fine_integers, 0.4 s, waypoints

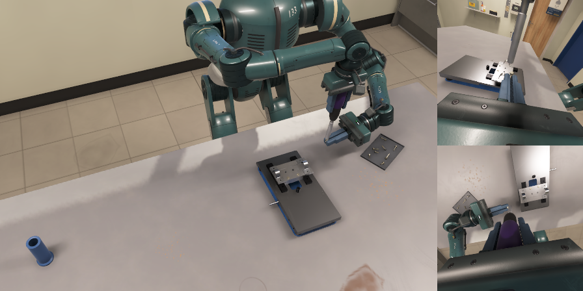R 441 58 301, -1 0 -100, 1 -100 0, 35. L 431 78 131, 4 -98 -20, -100 -4 1, 3. Base. Camera 1119 -560 1091, -62 23 -75, 35 94 0
44076,5822,30087,-31371,-185,131,3464,43146,7772,13069,13924,-13246,11291,272,0,0,0

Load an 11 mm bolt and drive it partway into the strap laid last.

44079,5788,30150,-31363,-171,112,0,43140,6570,13146,13885,-13337,11309,21,1,-12,0
